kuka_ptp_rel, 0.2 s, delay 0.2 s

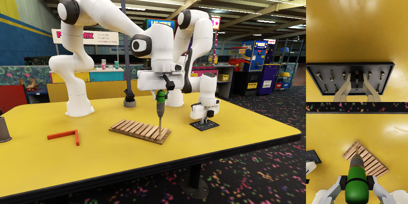R joints 24 24 17 103 -9 54 45, 562 51 224, 0 0 -100, 0 -100 0, 36. L joints -7 21 2 154 -10 5 16, 450 374 16, 0 0 -100, -19 98 0, 3. Camera 1155 -174 401, -91 29 -30, 30 95 1

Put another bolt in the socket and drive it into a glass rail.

R: GRIP(0.1)
L: PTP_REL {A1 -1.22, A2 -3.24, A3 1.33, A4 1.07, A5 0.62, A6 2.20, A7 -0.55}
L: GRIP(0.0)
